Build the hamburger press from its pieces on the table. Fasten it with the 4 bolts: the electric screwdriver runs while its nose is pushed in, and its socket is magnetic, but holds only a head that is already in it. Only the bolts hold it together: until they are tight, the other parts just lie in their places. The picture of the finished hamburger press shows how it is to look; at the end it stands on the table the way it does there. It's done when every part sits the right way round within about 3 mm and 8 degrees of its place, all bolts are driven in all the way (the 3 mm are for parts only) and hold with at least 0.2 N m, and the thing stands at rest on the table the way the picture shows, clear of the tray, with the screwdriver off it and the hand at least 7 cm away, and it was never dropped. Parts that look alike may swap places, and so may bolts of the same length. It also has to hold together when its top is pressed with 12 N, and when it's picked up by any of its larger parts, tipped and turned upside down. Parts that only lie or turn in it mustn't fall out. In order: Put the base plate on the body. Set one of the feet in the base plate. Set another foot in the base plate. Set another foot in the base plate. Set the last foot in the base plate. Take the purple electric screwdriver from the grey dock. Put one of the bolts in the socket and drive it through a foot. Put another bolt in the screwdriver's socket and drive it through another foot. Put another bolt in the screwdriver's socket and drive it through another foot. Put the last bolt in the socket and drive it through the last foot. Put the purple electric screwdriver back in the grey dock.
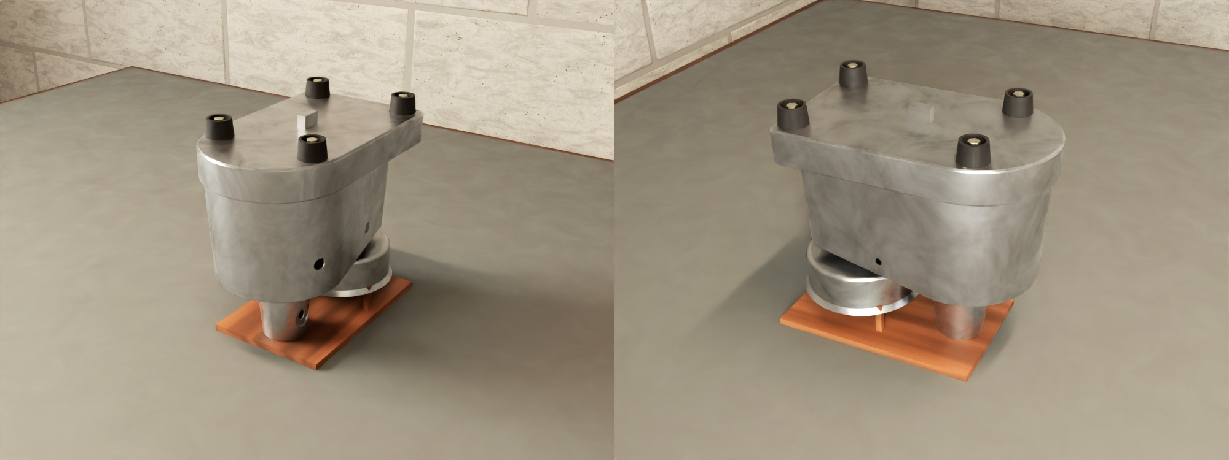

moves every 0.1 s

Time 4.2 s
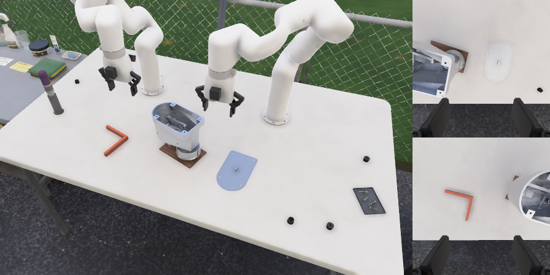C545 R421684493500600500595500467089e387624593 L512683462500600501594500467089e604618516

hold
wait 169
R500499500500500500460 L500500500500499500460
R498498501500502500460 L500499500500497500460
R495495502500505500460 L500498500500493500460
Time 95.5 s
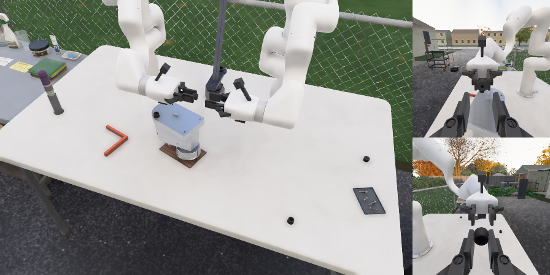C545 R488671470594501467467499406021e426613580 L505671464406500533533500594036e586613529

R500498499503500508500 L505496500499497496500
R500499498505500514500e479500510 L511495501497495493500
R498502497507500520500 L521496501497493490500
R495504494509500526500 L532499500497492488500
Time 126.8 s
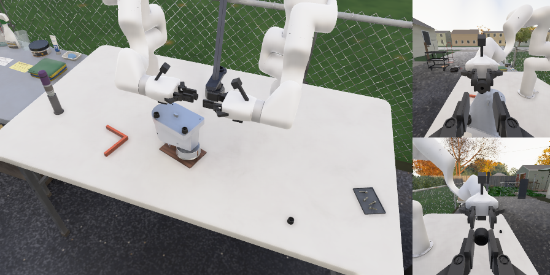C545 R488671470595501467467499405021e426613580 L503671464406499533533501594037e585613529

L506499498
hold
hold
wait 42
L500500500500500499504
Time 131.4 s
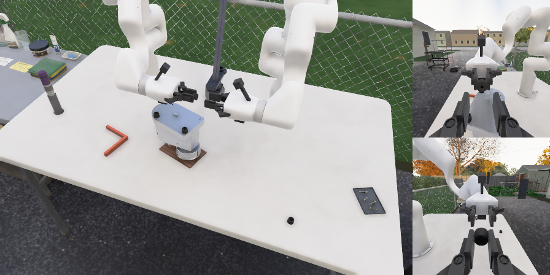C545 R488671470595501467467499405021e426613580 L504671464406499533533501594037e585613529

R500499500501501503500 L501498499499499497500
R501499500503503506500 L504495496498498494500
R502499500505505512500 L510494490497496489500
R503502502508506518500 L518498483496494485500
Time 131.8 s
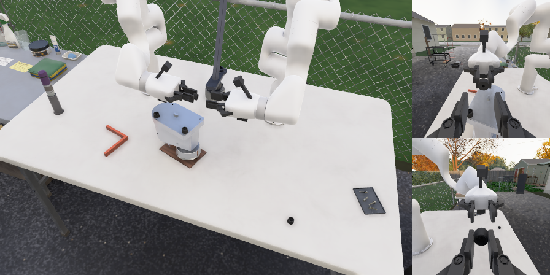C545 R488671470593510465464500407021e421613583 L506670462405508531531500595041e588613533

R504503504510508524500 L526502474494493481500
R505506505513510528500 L532509468494493479500
R506508506514511530500 L535512464494493479500
R505508505515511529500e513498511 L535517466496493479500
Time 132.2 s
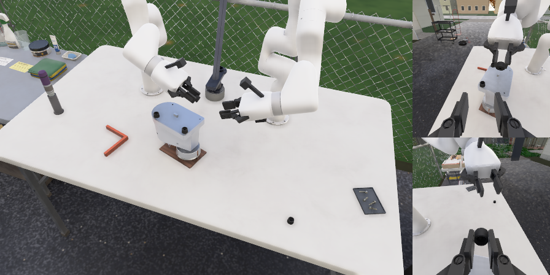C545 R490673472577548459453501412021e415613591 L519673450409536520521500598041e591613537

R506510506516511527500e524497508 L533518467497494480500
R507514506517511527500 L534520465497494480500
R507519508519511527500 L534523465497494481500
R505520508520511526500 L535523464497493481500
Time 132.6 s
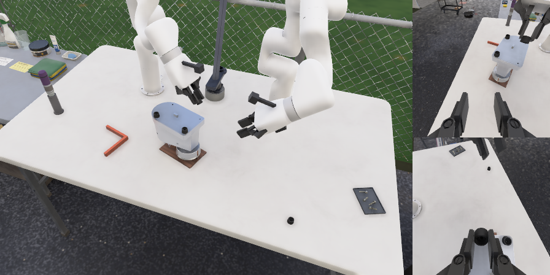C545 R493678475547581465440500420021e425612591 L533681436421560510512500599041e588613532

R503519508520510524500 L536527466498493481500
R502518506519510522500 L535529468499494481500
R502517505517508519500 L534531469499494481500
R502517505515507515500 L532529468499494481500
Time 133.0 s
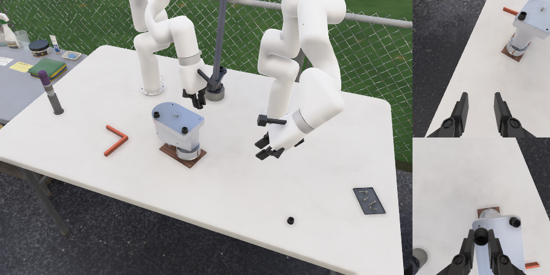C545 R495686478515597484430499429021e433613580 L547692422439579502503499600041e583614524

R501515504513506511500 L532530468499494482500
R501512503510504509500 L532532470500494482500
R500509502507503506500 L532535471501494482500
R500507501505502504500 L531536471501494482500
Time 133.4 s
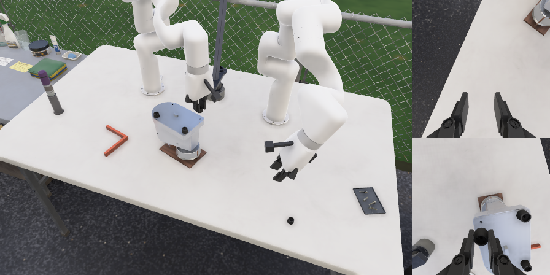C545 R495691479502600498425500434021e439616572 L561705409461592498495500600041e577617512

R500503500 L529539473501494483500
L526539475501495484500
L521540480501495485500
L518540484501496487500e481520475
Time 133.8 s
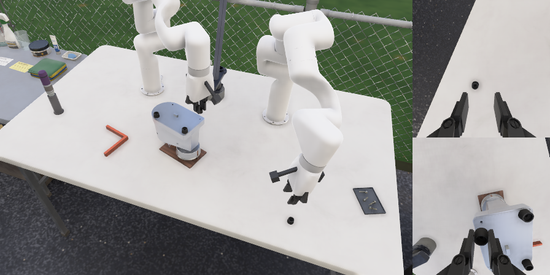C545 R495692479500600500424500435021e440617570 L572721399483599499487499599041e570624499

L513536489501497489500
L509533494501497491500
L505528497500498493500
L503523498500498495500
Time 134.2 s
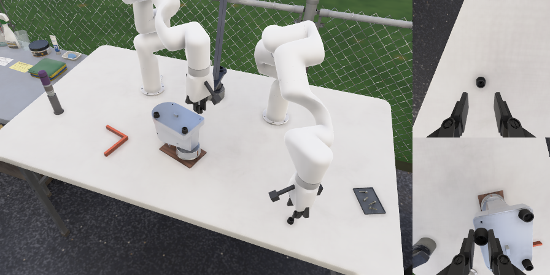C545 R495692479500600500424500435021e440617570 L577735396496600500483500599041e564630492

L500517499500499497500
L499511500500499498500
L500505501
L500502500500500499500
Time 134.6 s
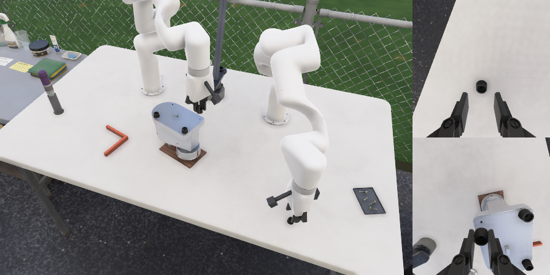C545 R495692479500600500424500435021e440617570 L577740396499600500481500598041e563633490

hold
hold
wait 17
R500501500
R500504500
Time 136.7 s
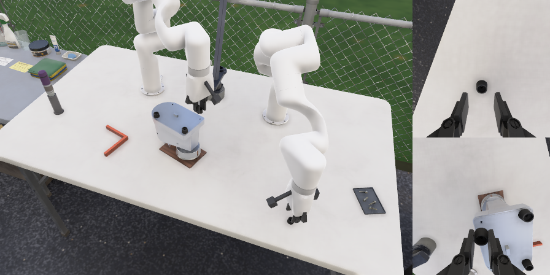C545 R495692479500600500424500435021e440617570 L577740396500600500481500598041e563633490

R500508500
R500512500
R500513500
R500512500
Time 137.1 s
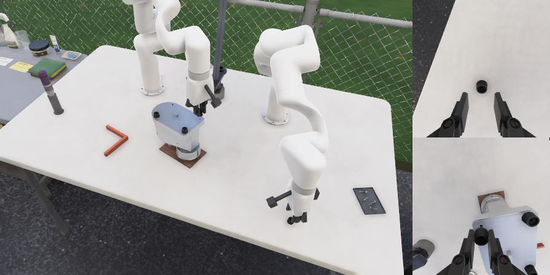C545 R495697479500600500424500435021e441617570 L577740396500600500482500598041e563633490

R500510500
R500509500
R500507500
R500505500
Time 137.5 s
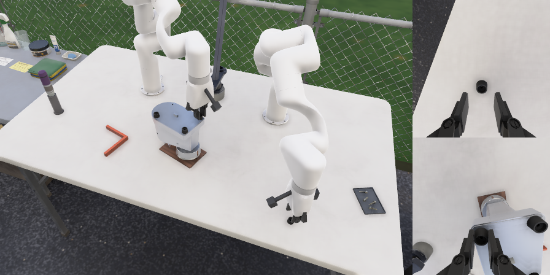C545 R495700479500600500424500435021e441617569 L577740396500600500481500598041e563633490

R500504500
hold
R500501501500500500515
hold
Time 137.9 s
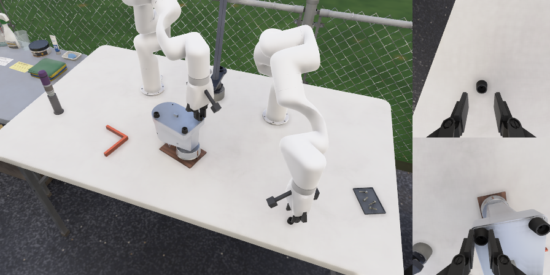C545 R495701479500600500424500435021e441617569 L577740396500600500481500598041e563633490

hold
R500501500500500500495
hold
hold
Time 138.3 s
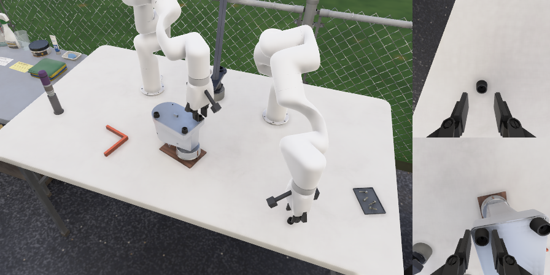C545 R495702479500600500424500435028e441617569 L577740396500600500481500598041e563633490

hold
hold
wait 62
L500502500500500500494
L500505500
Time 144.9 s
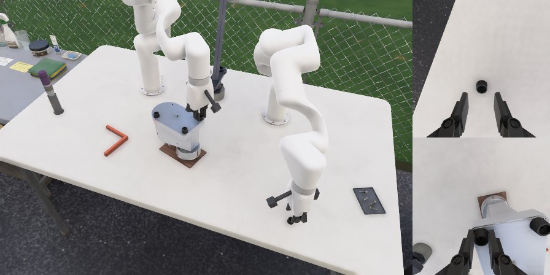C545 R495702479500600500424500435023e441617569 L577740395500600500481500598041e562633490

L500509501
L500513501
L500515501
L500514501
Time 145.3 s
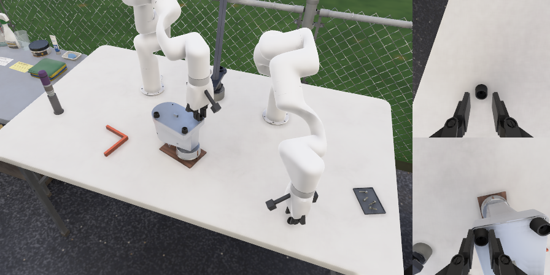C545 R495702479500600500424500435023e441617569 L577745396500600500482500598035e562635488

L500510500
L500509500
L499508500
L499505500
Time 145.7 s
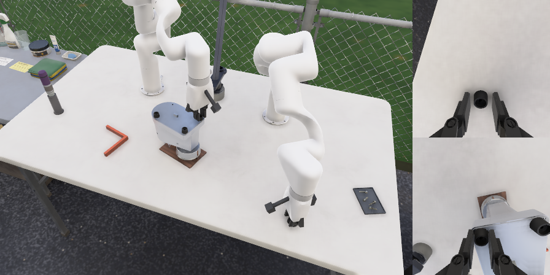C545 R495702479500600500424500435023e441617569 L577749396500600500482500598035e562636487

hold
hold
L500500500500500500466
L500500500
hold
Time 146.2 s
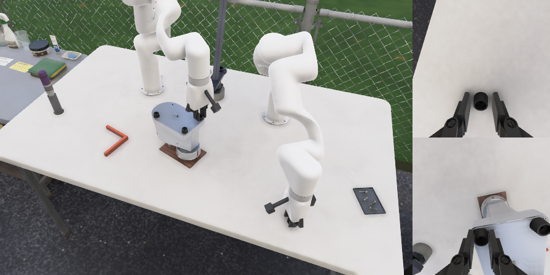C545 R495702479500600500424500435023e441617569 L577749396500600500482500598034e562636487

hold
hold
hold
hold
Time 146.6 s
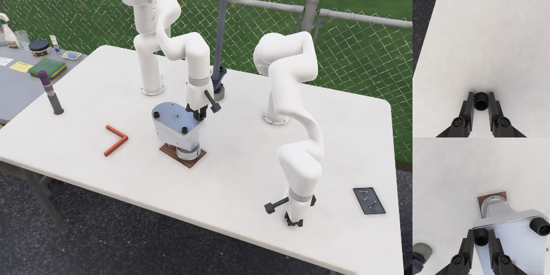C545 R495702479500600500424500435023e441617569 L577749396500600500482500598022e562636487

hold
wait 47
R500500500500500500509 L500499500
L500495500
R500498500 L500488500
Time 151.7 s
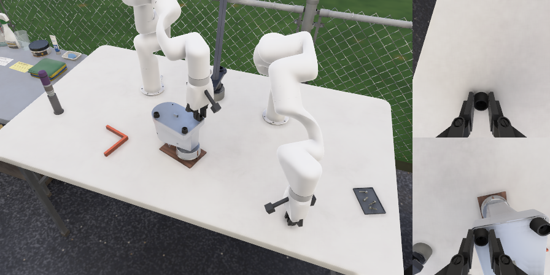C545 R495702479500600500424500435027e441617569 L577749396500600500482500598022e562636487

R499494499 L499478500
R498489499500500500525 L497470502501501500500
R495484498 L494460504501502500500e502484518
R490482495499500500500 L492453506500503500500
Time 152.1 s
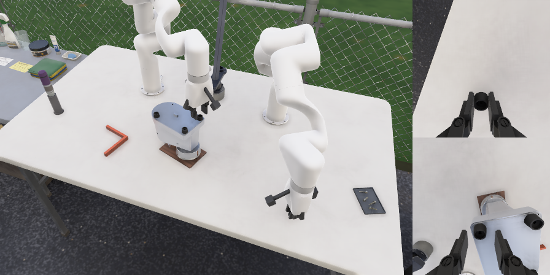C545 R494698479500600500424500435047e440617570 L575737397500600500483500599022e563631492

R477482490 L487449510500503500500
R464484487499500499500 L484449516501503500500
R453487484 L478451521501503500500
R450489485 L477455524501503500500
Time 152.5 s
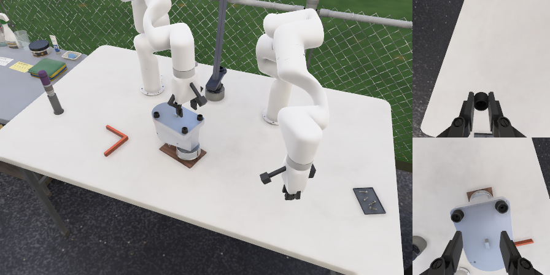C545 R480691474501600498424500435058e437616572 L569716403499600499487500599022e567622505

R448491487499500499500 L472461527501504500500
R445491489 L468464529501504500500
R446493492499500499500 L466468531501505500500
R447494494 L466472531501505499500
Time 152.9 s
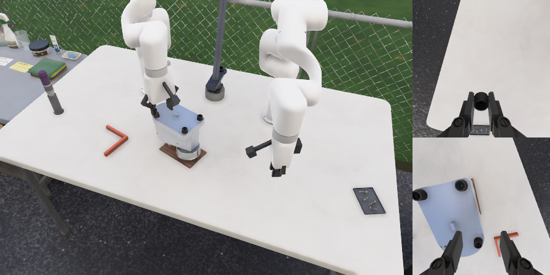C545 R458687469502600497425500434058e432615574 L557701414499600500493500600022e574616517

R445495496499500499500 L462473534501504500500
R445496497 L462475534500504500500
R445497500499500499500 L463477536500505500500
R443496503 L462481537501505500500
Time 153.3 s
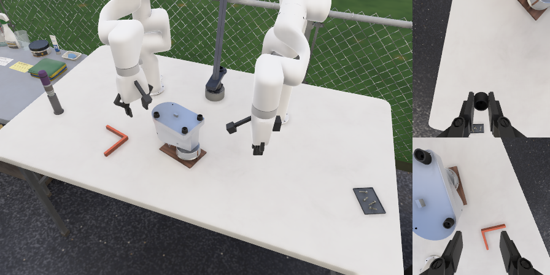C545 R436686468504600496425500434058e428614577 L542690428499600500499500600022e581613527

R445496505 L462484537501504500500
R446497507499500500500 L461487537501504500500
R444497509499500499500 L459488539500505500500
R442495512 L460488539500505500500
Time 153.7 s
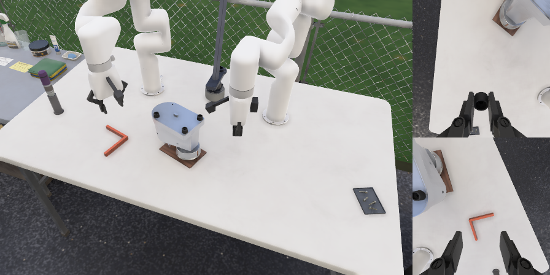C545 R412684470504600494425500434058e425613579 L525684444500600500506500600022e585613532

R447497515499500499500 L461491537500504500500
R448497517 L459493538501505500500
R449498519499501499500 L459497538501505500500
R448500522 L459498539500505500500
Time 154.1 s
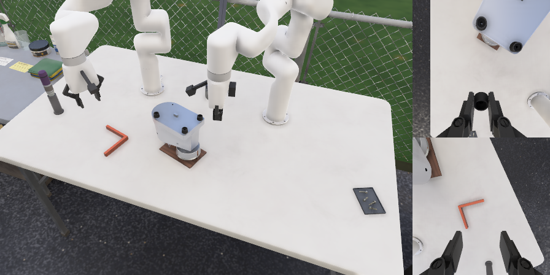C545 R391683477506600493425500434058e423613582 L509681460500600501512500599022e585612534

R447499524499500500500 L459500539500504500500
R451500526499500500500 L460499537500504500500
R451500529499500499500 L459501539501505500500
R452500530499500499500 L460503540500505500500
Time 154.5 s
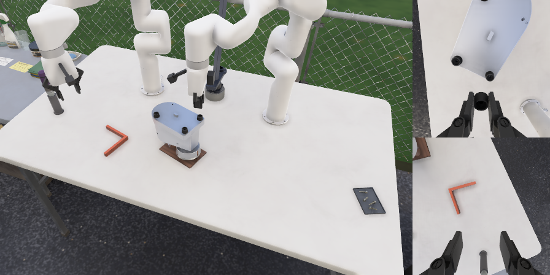C545 R369683488507599492424500435058e421613584 L492681475500600500519500598022e581612534

R454499531499500499500 L461506539500505501500
R455499534 L461508538500505501500
R457501536499500499500 L465510533500505500500
R460503537 L469511529500505500500
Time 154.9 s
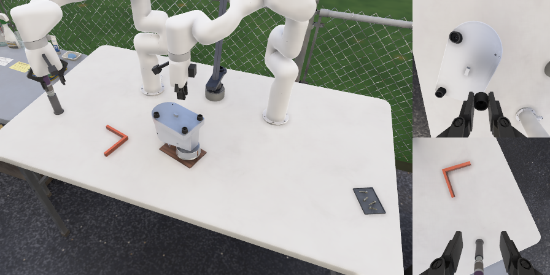C545 R351683502508599490425500434058e419613585 L476684491500600500526500597022e573613533

R459504541 L473513524500504501500
R461502542499500500500 L478514520500504501500
R463503544499500499500 L483515514500503501500
R465502543499501499500 L488514509500503500500
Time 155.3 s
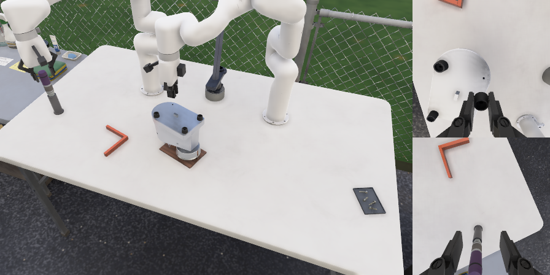C545 R334684519509599489425500434058e417613585 L467690499500600500531500595022e567614532

R469504539 L494512505
R473505537499500499500 L497508504
R478505533 L499502501500501501500
R483505529
